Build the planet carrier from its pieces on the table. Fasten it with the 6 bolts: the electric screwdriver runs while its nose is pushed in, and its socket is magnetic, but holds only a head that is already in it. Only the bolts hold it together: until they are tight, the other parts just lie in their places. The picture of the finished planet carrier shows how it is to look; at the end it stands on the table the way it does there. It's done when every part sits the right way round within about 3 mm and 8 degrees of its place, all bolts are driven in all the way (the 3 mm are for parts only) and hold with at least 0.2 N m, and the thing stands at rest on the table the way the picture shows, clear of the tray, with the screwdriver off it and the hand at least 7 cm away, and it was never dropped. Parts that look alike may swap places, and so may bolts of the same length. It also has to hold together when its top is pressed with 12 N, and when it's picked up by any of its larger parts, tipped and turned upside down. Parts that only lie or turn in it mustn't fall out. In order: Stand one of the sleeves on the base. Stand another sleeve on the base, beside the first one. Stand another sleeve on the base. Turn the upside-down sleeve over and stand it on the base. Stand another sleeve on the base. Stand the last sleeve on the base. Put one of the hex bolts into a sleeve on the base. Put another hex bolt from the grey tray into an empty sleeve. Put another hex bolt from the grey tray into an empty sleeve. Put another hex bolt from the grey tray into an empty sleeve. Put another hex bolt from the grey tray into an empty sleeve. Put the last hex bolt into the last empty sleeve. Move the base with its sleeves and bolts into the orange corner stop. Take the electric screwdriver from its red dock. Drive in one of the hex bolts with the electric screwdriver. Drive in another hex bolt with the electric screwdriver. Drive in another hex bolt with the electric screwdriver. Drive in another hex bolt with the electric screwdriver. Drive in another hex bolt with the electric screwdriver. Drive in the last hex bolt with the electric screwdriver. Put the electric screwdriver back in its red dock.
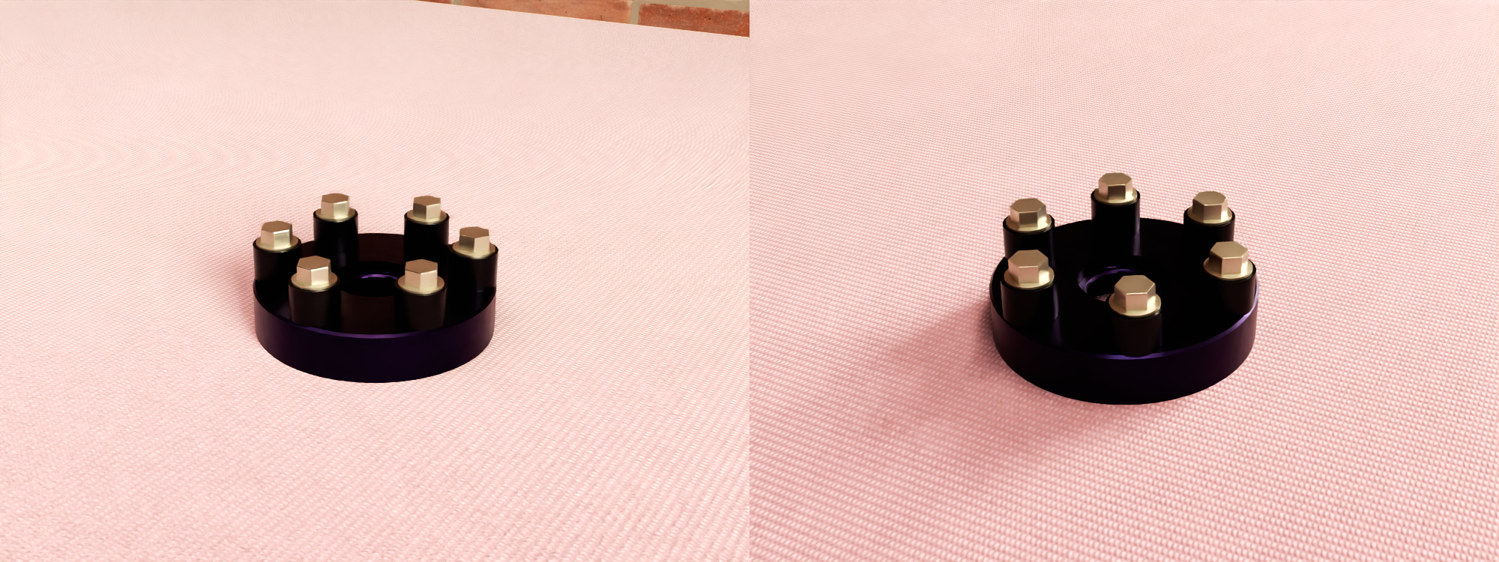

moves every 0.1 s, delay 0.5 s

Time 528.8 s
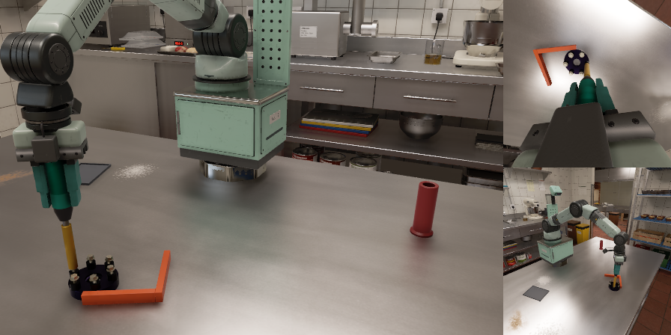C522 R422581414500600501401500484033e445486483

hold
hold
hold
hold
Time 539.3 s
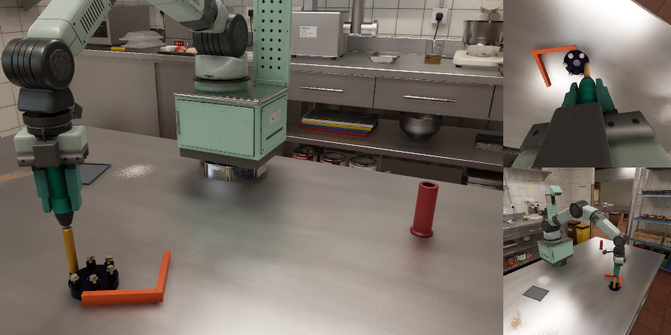C522 R422583414500600500401500484033e444487483

R506491509
R509494513
R510497514
R509499512
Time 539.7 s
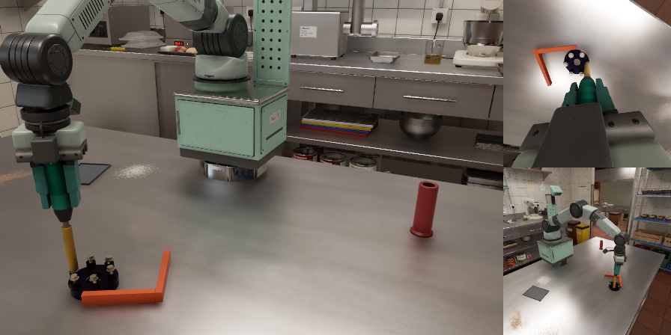C522 R422581414500600501401500484033e445486483

R506500508
R503500505
hold
hold
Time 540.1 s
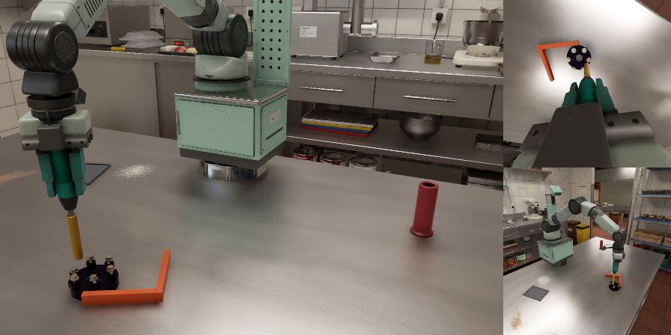C522 R425577417500600501401500485033e446481486

hold
hold
hold
hold
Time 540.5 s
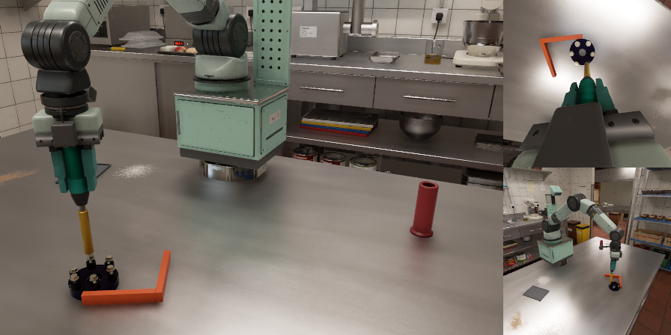C522 R427578421500600501401500484033e447477488

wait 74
R500500500
R500501501
R500503502
R500503502
R500503501
R500502500
R500502500
hold
R500502500
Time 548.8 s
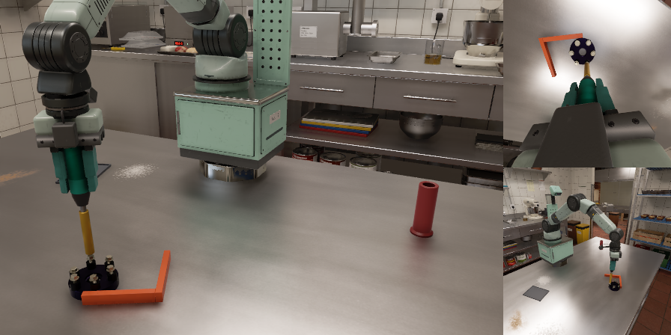C522 R427578421500600501401500484033e447477488

hold
R500503499
hold
R500503499
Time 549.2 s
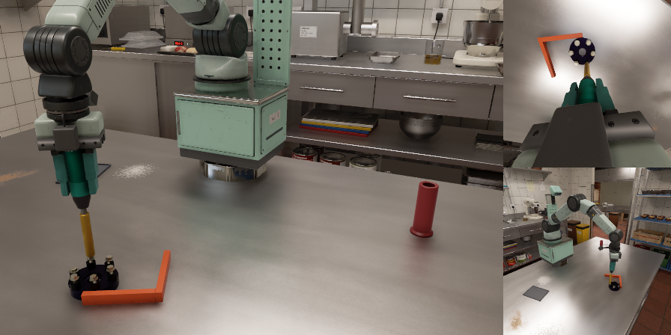C522 R427580422500600501401500485033e447478488

R500503498
R500504499
R500504499
R500504499
R500504499
hold
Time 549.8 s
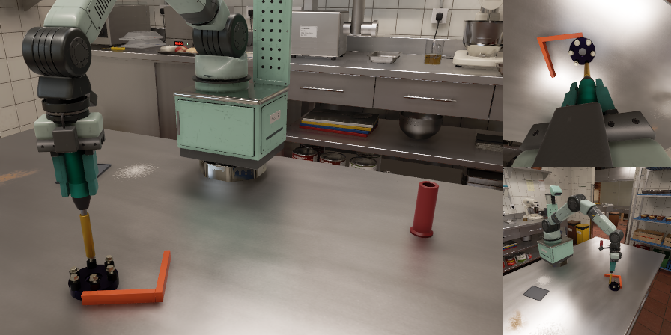C522 R427580421500600502401500485033e447478487

hold
hold
hold
hold
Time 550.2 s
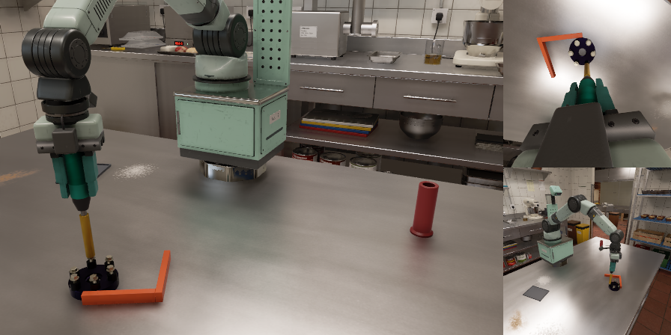C522 R427580421500600502401501485033e447479487

hold
hold
hold
hold
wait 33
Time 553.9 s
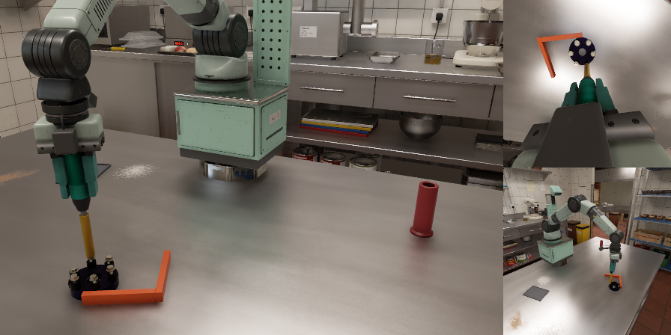C522 R427581421500600502401501485033e447479487

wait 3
R500502499
R500500499
R500499499
R500499499
hold
hold
R500502499
R500503499
R500505500
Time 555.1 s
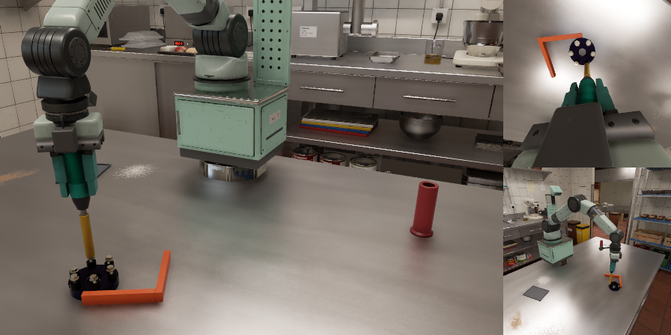C522 R427580421500600502401500485033e447479487

R500505500
hold
R500504500
hold
hold
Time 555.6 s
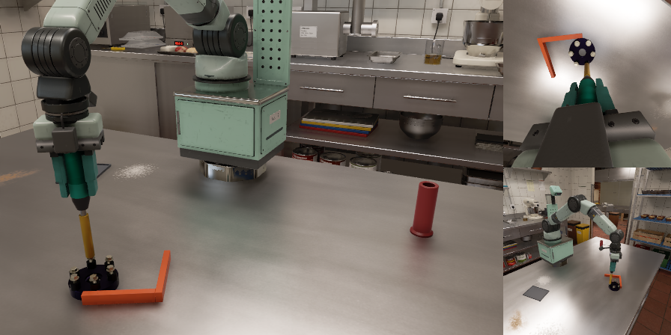C522 R427580421500600502401500485033e447479487

hold
hold
hold
hold
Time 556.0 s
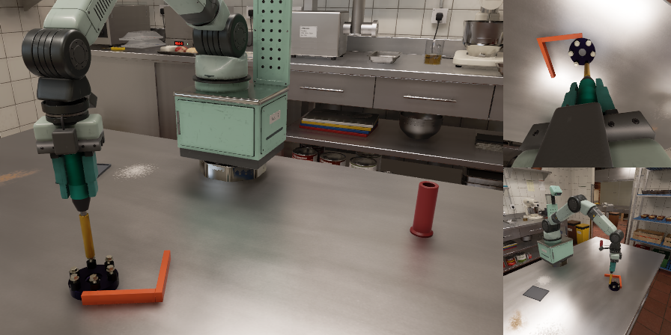C522 R427581421500600502401500485033e447479487

hold
hold
hold
hold
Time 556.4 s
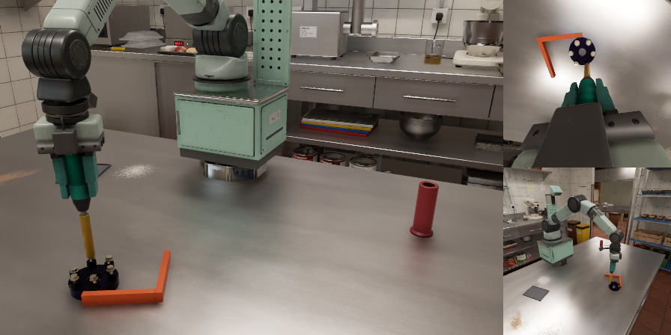C522 R427581421500600502401501485033e447479487

hold
hold
hold
hold
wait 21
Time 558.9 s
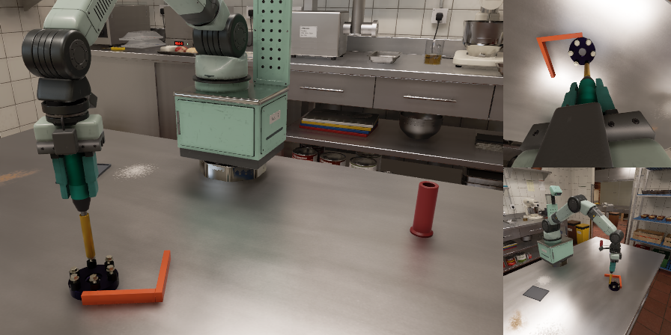C522 R427581421500600502401501485033e447479487

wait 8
R500503499
R500501499
R500499498
R500498498
R500497498
R500496499
R500494499
R500493498
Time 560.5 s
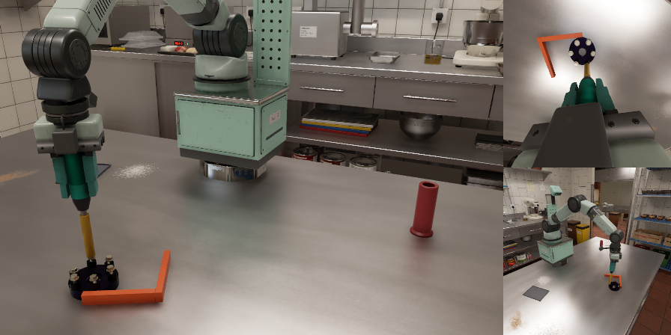C522 R427580421500600502401501485033e447479487

R500493498
hold
hold
hold
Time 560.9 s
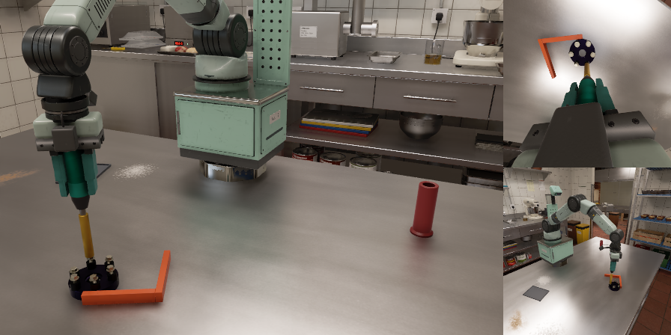C522 R427579421500600501401500485033e447478487

hold
hold
hold
hold
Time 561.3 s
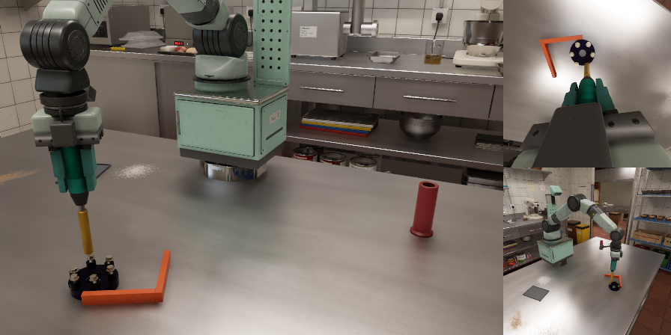C522 R427577420500600501401500485033e447478487

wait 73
R500500500
R500501501
R500502502
R500503503
R500503503
R500502503
R500501502
R500501501
R500502500
hold
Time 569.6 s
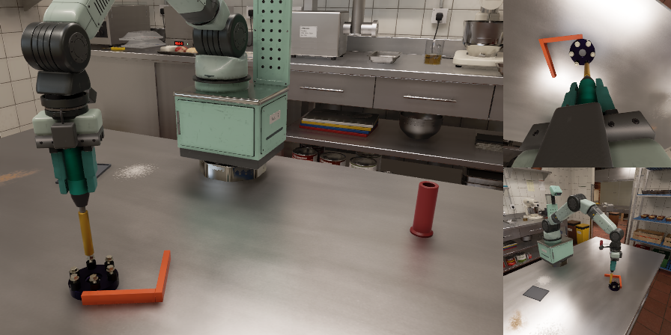C522 R427578421500600501401500485033e447478487

R500502500
R500503499
hold
R500502498
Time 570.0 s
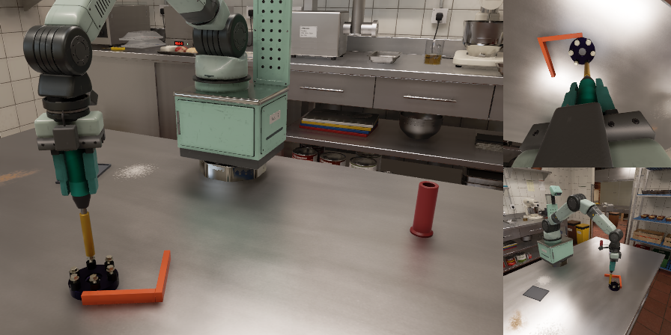C522 R427580422500600501401500485033e447477488

R500503498
R500504499
R500505499
R500505499
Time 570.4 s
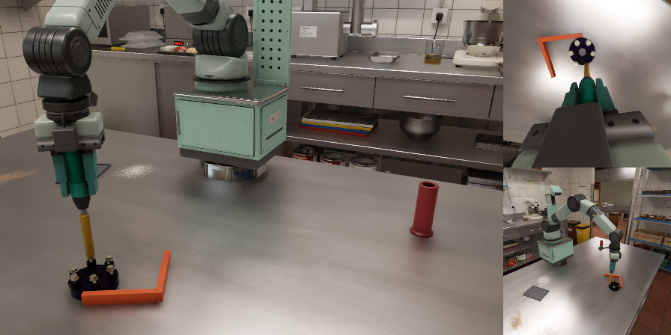C522 R427580422500600501401500485033e447478487

hold
R500504500
hold
hold
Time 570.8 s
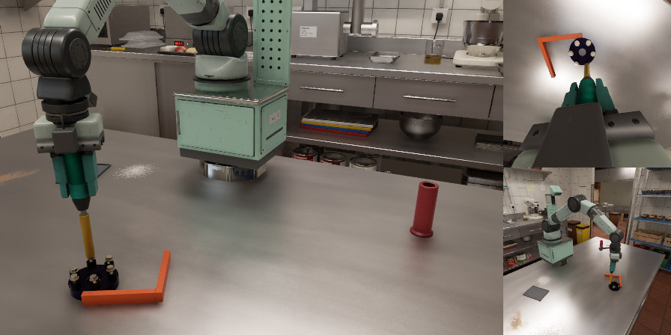C522 R427580421500600502401500485033e447479487

hold
hold
hold
hold
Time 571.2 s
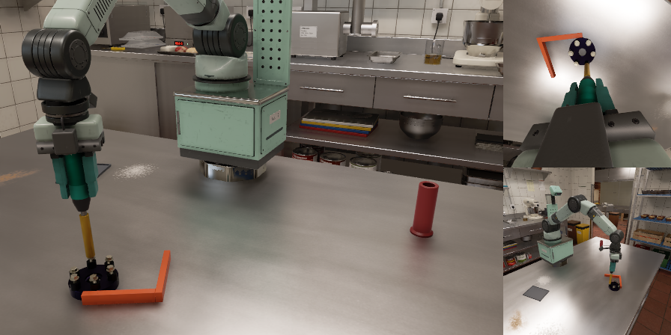C522 R427581421500600502401501485033e447479487

hold
hold
hold
hold
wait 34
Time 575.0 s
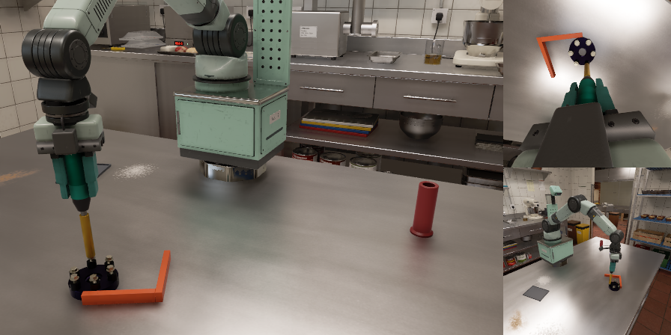C522 R427581421500600502401501485033e446479487

R500503499
R500501499
R500500499
R499499498
R499499498
hold
R500501500
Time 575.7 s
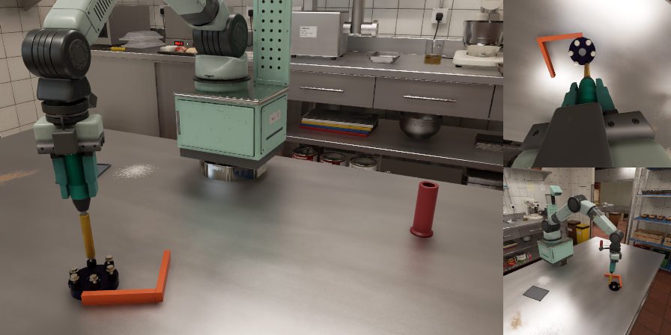C522 R427581421500600502401501485033e446479487

R500502500
R500504500
R500505500
R500505501
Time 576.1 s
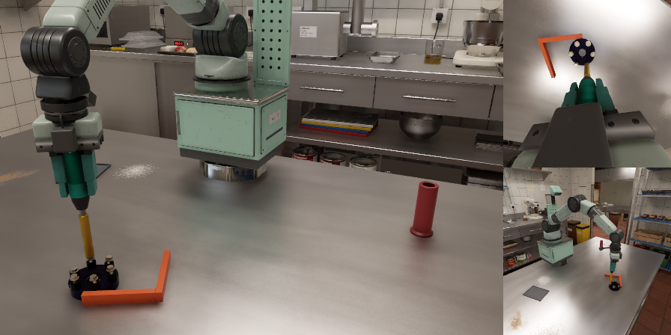C522 R427580421500600501401501485033e446479487

hold
R500504500
hold
hold
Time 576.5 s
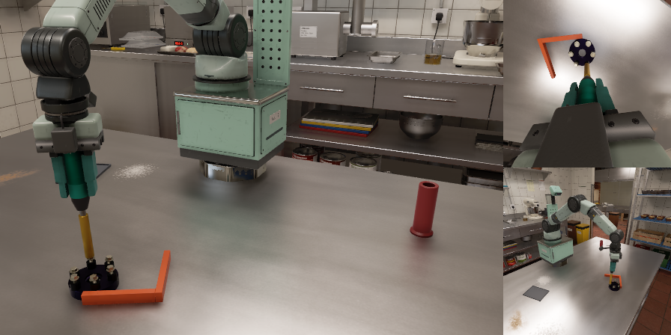C522 R427580421500600501401500485033e446479487

hold
hold
hold
hold
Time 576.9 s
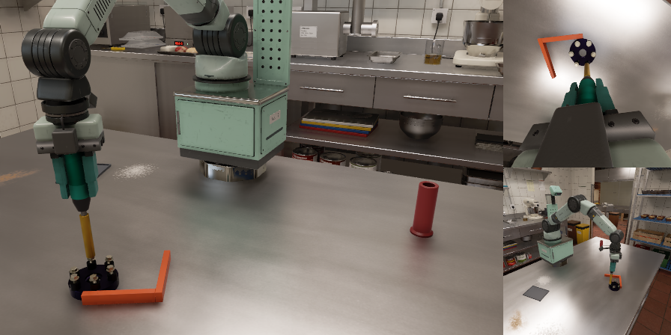C522 R427581421501600501401501484033e446479487

hold
hold
hold
hold
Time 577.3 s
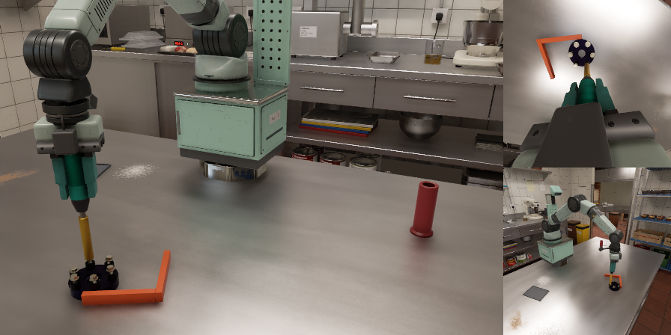C522 R427581421500600500401500484033e447479487

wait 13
R500503501
hold
R500504501
R500504501
R500504501
R500504501
hold
R500504501
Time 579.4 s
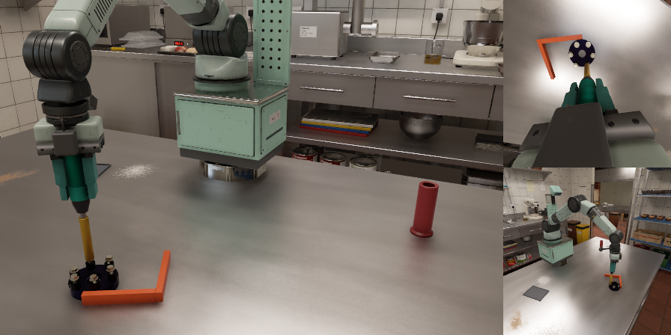C522 R427581421500600500401500485033e446479487

hold
R500504501
hold
hold
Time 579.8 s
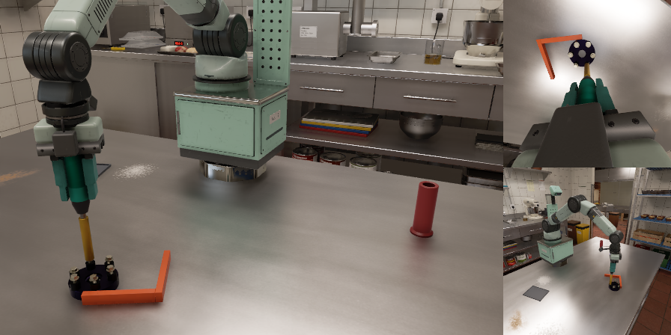C522 R427582421500600501401500484033e446479487

hold
hold
hold
hold
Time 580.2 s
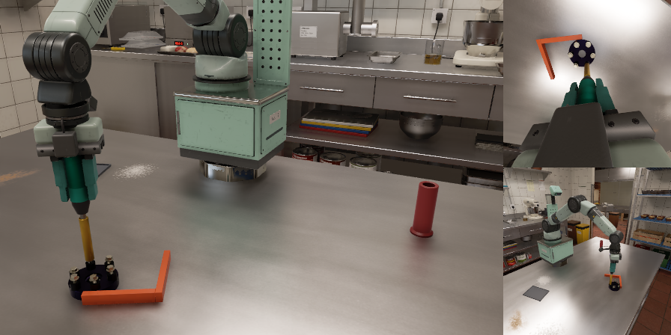C522 R427582421500600501401500484033e446479487

hold
hold
R500503501
R501504501
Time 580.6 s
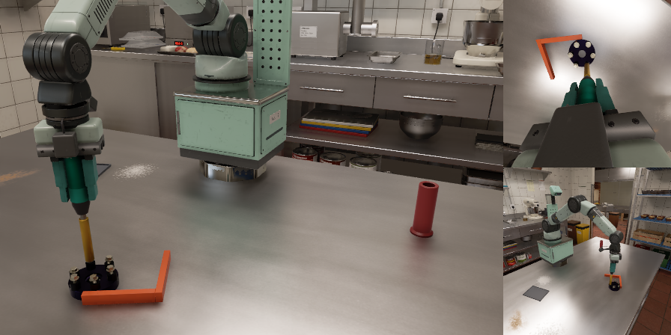C522 R427582421500600501401500484033e446479487

R501505501
R500505501
R500505501
R500505501
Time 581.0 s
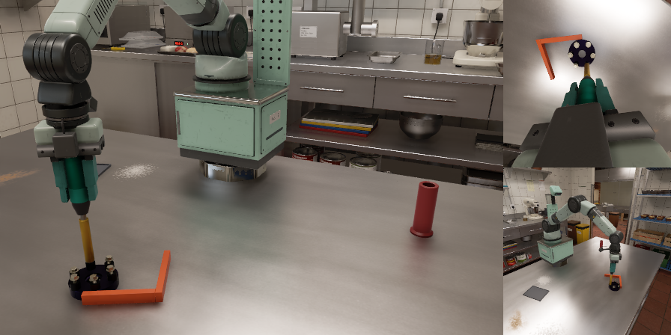C522 R427582421500600501401500484033e446479487

R501506501
R501506501
R501506502
R501507502
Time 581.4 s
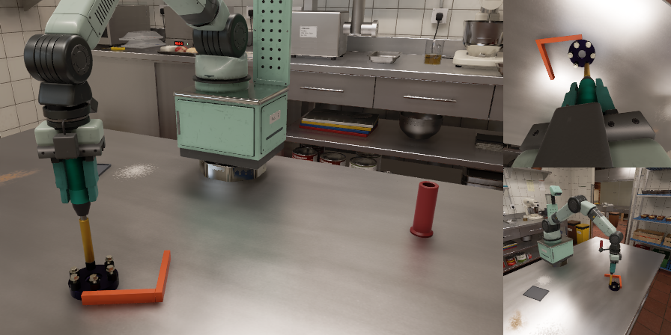C522 R427583421500600501401500484033e446480486

R501508502
R501509503
R501509503
R501510503
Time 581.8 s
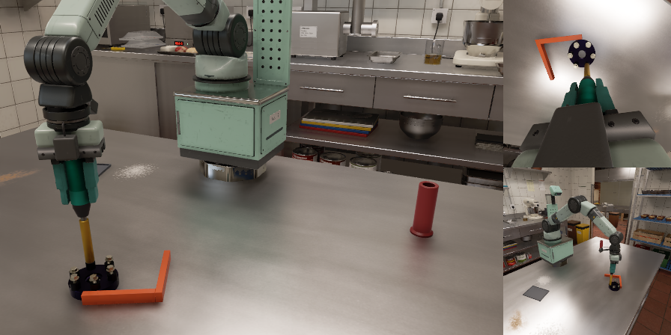C522 R427583421500600501401500485033e446480486

R501511503
hold
hold
hold
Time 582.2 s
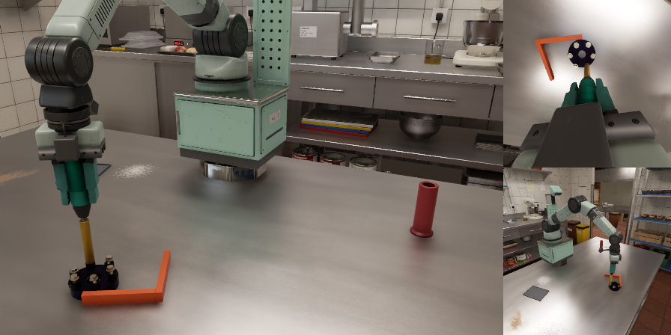C522 R427583421500600500401500484033e446480486

hold
hold
hold
hold
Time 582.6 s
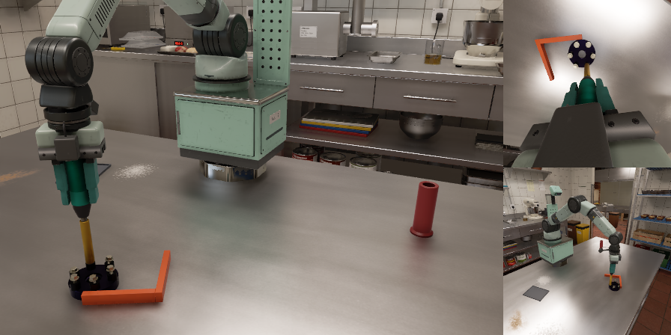C522 R427584421500600500401500484033e446480486

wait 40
R501509502
R501504501
R500500500
R500496499
R504496499
R510498500
R515498500
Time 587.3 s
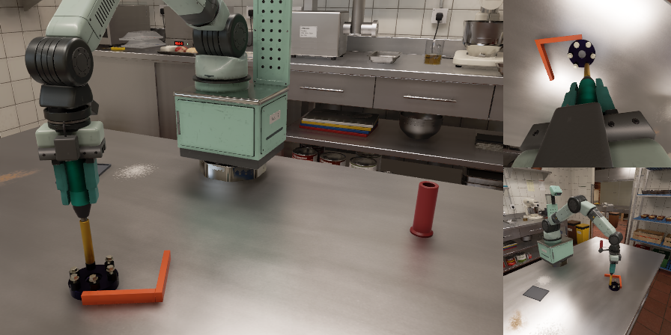C522 R427584421500600500401500485033e446480486

R519498500
R519498498
R520498497
R518498497
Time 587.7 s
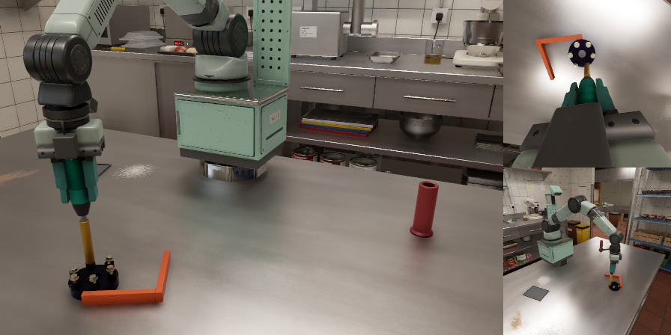C522 R427583421499600501401500485033e447480486

R520498496
R519498496
R519498496
R519498495
